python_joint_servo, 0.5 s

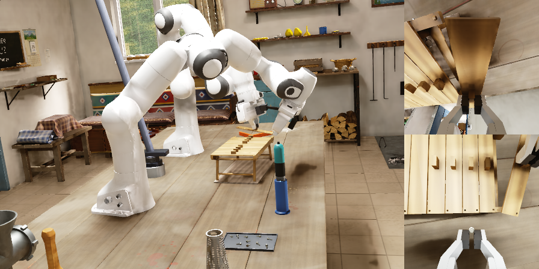R joints 11 46 34 86 2 72 -134, 524 90 150, -51 13 -85, 13 99 7, 6. L joints -12 -10 43 163 22 13 -11, 423 191 157, 20 -8 -98, 35 94 -1, 7. Camera 720 -1784 579, -26 94 -22, 97 24 -9
right.servo_j([0.195, 0.811, 0.596, 1.499, 0.031, 1.264, -2.333])
right.gripper.move(0.006)
left.servo_j([-0.211, -0.170, 0.742, 2.846, 0.384, 0.222, -0.187])
left.gripper.move(0.007)

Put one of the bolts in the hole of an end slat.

right.servo_j([0.195, 0.810, 0.596, 1.500, 0.031, 1.263, -2.333])
right.gripper.move(0.000)
left.servo_j([-0.246, -0.175, 0.813, 2.871, 0.355, 0.156, -0.046])
left.gripper.move(0.000)
